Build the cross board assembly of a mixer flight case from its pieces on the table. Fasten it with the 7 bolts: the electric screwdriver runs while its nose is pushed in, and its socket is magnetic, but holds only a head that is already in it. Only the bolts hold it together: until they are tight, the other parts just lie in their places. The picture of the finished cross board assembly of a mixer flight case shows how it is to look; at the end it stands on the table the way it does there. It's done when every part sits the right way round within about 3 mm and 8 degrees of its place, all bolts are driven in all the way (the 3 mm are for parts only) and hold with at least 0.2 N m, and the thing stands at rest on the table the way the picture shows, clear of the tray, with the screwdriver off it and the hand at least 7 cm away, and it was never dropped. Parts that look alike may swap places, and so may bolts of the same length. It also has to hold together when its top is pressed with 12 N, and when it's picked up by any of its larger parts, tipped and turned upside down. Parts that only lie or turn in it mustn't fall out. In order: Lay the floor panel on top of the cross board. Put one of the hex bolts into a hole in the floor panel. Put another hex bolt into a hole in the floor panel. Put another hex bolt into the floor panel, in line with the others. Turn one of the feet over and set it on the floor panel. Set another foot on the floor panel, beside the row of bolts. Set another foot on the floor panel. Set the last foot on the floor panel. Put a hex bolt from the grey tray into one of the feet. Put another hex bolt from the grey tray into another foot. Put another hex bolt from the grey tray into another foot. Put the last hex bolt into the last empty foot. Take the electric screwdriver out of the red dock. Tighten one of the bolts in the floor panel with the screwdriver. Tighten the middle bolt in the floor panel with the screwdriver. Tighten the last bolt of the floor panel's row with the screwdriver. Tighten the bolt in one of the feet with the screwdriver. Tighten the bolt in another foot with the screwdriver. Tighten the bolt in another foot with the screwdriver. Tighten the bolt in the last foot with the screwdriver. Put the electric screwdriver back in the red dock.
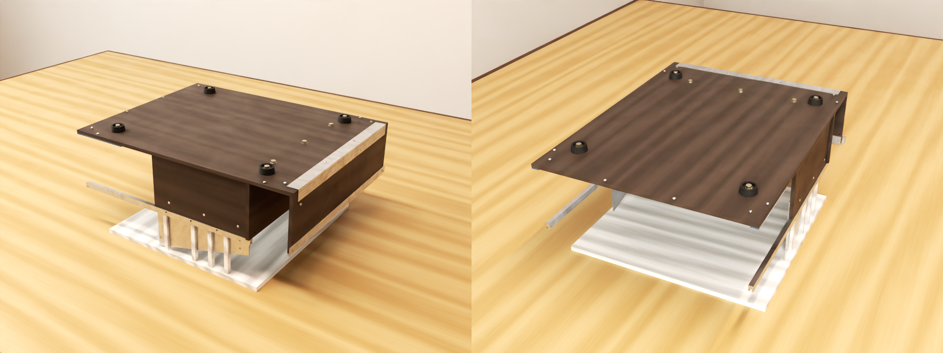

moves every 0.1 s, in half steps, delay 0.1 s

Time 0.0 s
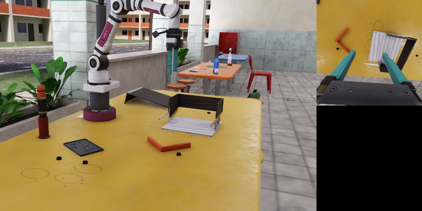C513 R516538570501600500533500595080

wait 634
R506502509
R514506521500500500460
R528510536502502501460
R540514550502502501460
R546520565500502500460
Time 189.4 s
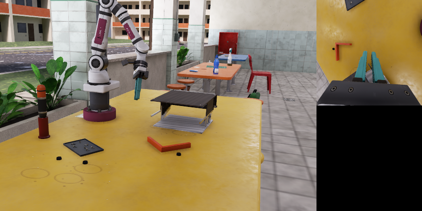C513 R475572580494589454464540584012

R437508422518510503500
R434510422516510502500
R431512422515510504500
R431514422513508502500
R431516425513508500500
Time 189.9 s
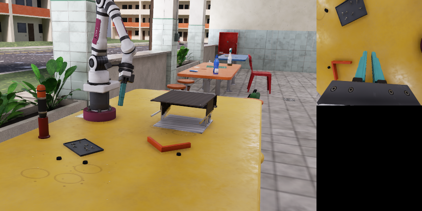C513 R457575557488596475471521593012

R430518427511508498500
R426520429511508498500
R426522432512506497500
R426524432511506496500
R428528433509506494500
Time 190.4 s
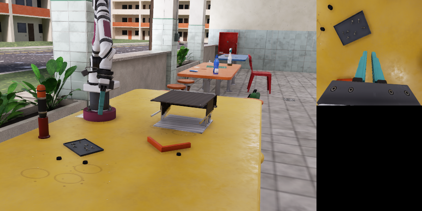C513 R438581538491599489478509597012

R431532435510506493500
R434540438510504493500
R438550443508504493500
R450558457505502494500
R465564473502502494500
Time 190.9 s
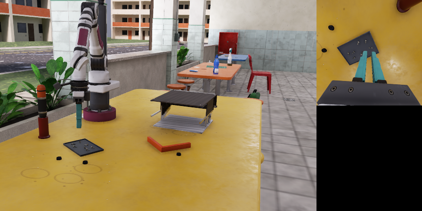C513 R423590523498600499482501598012

R481558485
R490544493
R494526498
R496510499499500502500
hold
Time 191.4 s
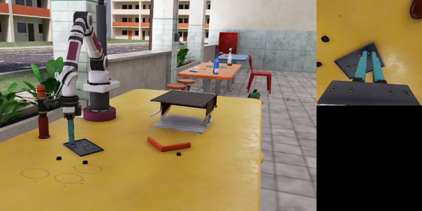C513 R418603520501600500483500599012

hold
hold
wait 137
R500502500
R500504500500502500500
R500506500
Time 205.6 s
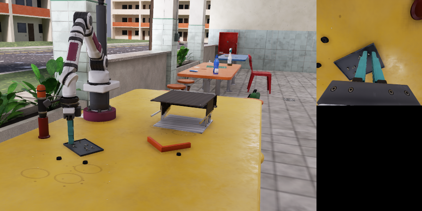C513 R417604519500600500483500599012

R500506500500502500500
R498508499
R498508499
R501506498
R501504498
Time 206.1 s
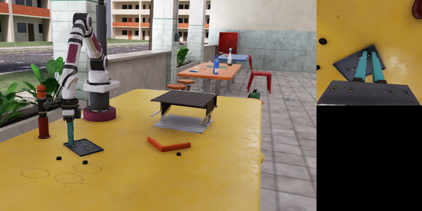C513 R417606519500600500484500599012

hold
R500502500500500500488
hold
hold
hold
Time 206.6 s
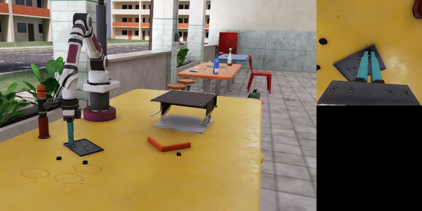C513 R417606519500600500484500599006

hold
R500494500
R500478500
R506458505499498502500
R516444512499494504500
R533438523498490509500
R553438533498486513500
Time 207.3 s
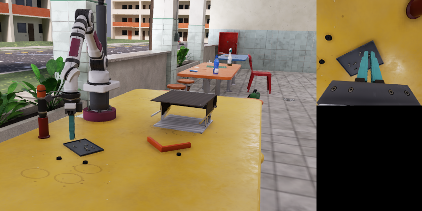C513 R419598520499600499482501598006

R565444540496482515500
R572452544495480516500
R575458547495478516500
R576460548494478515500
R576462552492478517500
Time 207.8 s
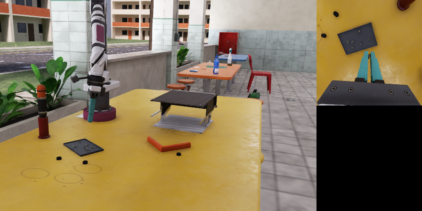C513 R436583531485598492466502594006

R578464557491478516500
R576470558491478516500
R575476560491476516500
R574478561489476514500
R575476560488478513500
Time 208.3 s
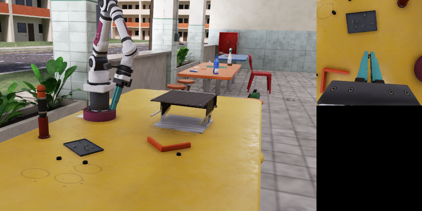C513 R456574546472593477447505584006

R578476557485476514500
R577480554485476514500
R576480555483476512500
R578478559483476512500
R580478561482474511500
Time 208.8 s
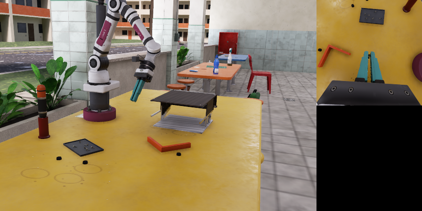C513 R476568561467584457429508570006

R580480561480474513500
R579484565479474511500
R575490570479474511500
R574494571479474511500
R577498571479472511500
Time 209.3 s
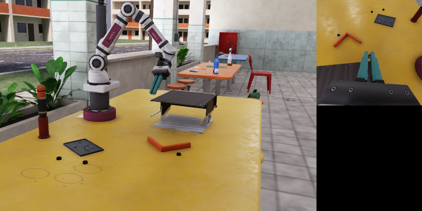C513 R497563578471569434414510549006

R576502572478472509500
R574504574477472507500
R574500574477472507500
R577494574477472507500
R574486571477470507500
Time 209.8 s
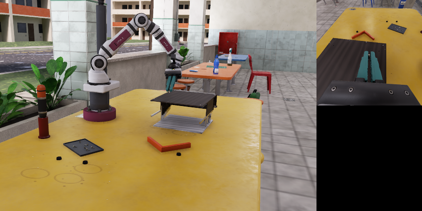C513 R518562599486549414403509522006

R568478569476470509500
R567478571474470508500
R568484576475470506500
R568498576476470505500
R564514571476472505500
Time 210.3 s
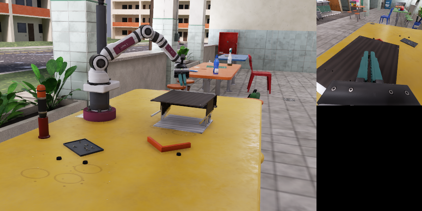C513 R535557617504531405400505497006

R550530553482478504500
R530542530490486503500
R516542512496492502500
R506532502
R503518500500498500500
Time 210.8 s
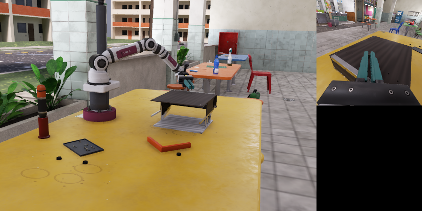C513 R546565628519518403402500481006

hold
hold
hold
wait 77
R500502500497500500500
R501504498497498500500
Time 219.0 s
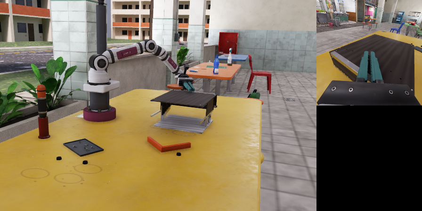C513 R546567628519518404402500480006

hold
hold
hold
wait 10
R500502500
R500504500
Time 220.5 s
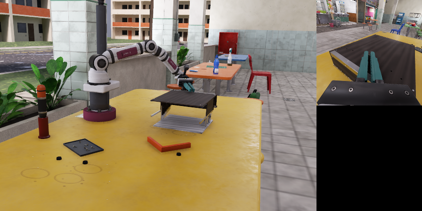C513 R546568628520517404402500480006

R500508500
hold
R500504500
R500504500
hold
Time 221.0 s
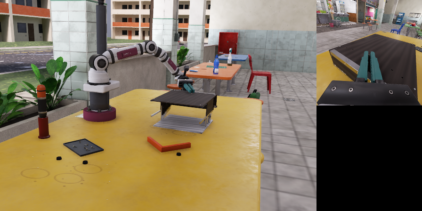C513 R546569628520517404402500480006

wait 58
R500500500500500500514
R500500500500500500506
hold
hold
R500494500
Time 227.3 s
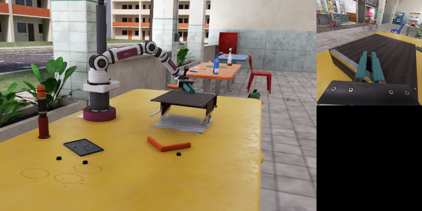C513 R546569628520517404402500480012

R501480498
R499466492501504498500
R487454475506512495500
R470456457510520490500
R454472445514526488500
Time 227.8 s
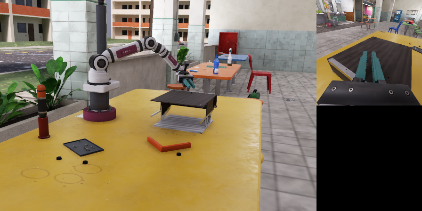C513 R544561624515520403401503485012

R444490438516530485500
R441506432516532485500
R441514432515534484500
R441516432515534484500
R442516434515534486500
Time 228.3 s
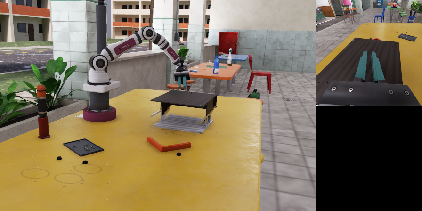C513 R528561605491534407403518516012

R444516435515534486500
R444512438516534485500
R442506438516532485500
R440502437516532485500
R441502435515532484500
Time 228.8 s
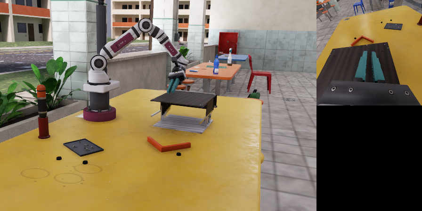C513 R514564590472549417414525544012

R444502435515532484500
R444502438515532484500
R445504440515532484500
R442508441515532484500
R442510441513532482500
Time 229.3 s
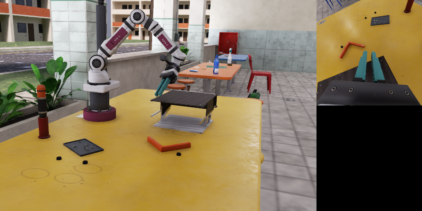C513 R499565573459565435435529570012

R442510441513532482500
R442512441513532482500
R440516440513530482500
R438518440512530481500
R438518443512530481500
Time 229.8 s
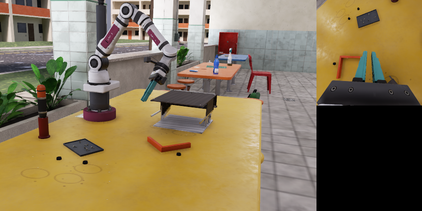C513 R484568557456579457463527589012

R440518444512530481500
R441522445510530480500
R441524445509530479500
R438524443509530479500
R436524442509530479500
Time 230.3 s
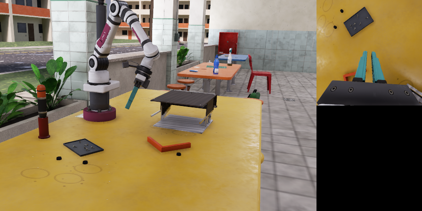C513 R468574542463590478494521598012

R432522444507530478500
R431522445507530478500
R431526445504530478500
R432530444504530478500
R432532444504530478500
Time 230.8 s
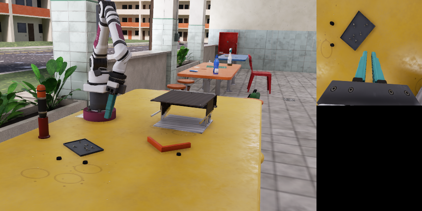C513 R450580528479598494525512596012

R432540444503530477500
R433552446501528478500
R439564454502524481500
R457572467500518487500
R475568481498512493500
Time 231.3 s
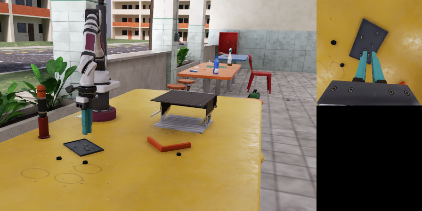C513 R433594514498600501549500587012

R488552489
R496534495
hold
R500504500
hold
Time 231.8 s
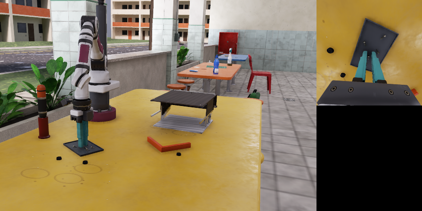C513 R431604512500600500552500585012

hold
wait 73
R502502497501496498500
R502504497
R501506498500498500500
R501508498
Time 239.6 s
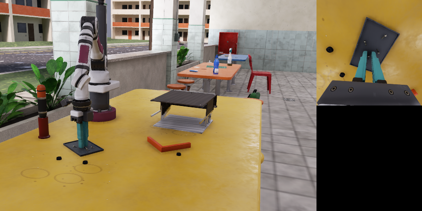C513 R431604512500600500550500586012

R503508500
R502506501
R500504500
hold
R500502500500500500488
hold
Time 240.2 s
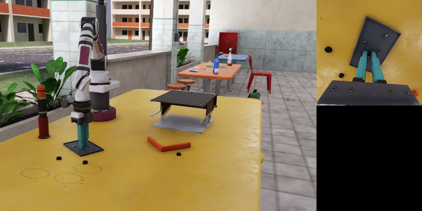C513 R432606512500600500550500586012

hold
hold
hold
R500492500
R500476500
R508456503499496502500
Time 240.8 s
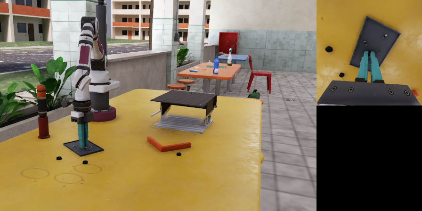C513 R432604512500600500550500586006

R518442509501492506500
R537440521502486511500
R553440533499478517500
R566446542498474519500
R572454547499472522500
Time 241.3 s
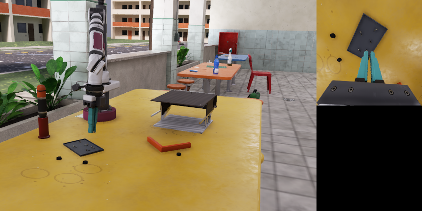C513 R440589517490600497538506592006

R576462545499470522500
R577468544499470522500
R576470548496470522500
R574470554494470521500
R574470554493470520500
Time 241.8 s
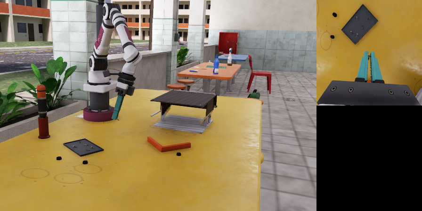C513 R461580530472595488510515598006

R572474550493470520500
R572476547493472520500
R574476548491472521500
R573478556490470520500
R572480560491470518500
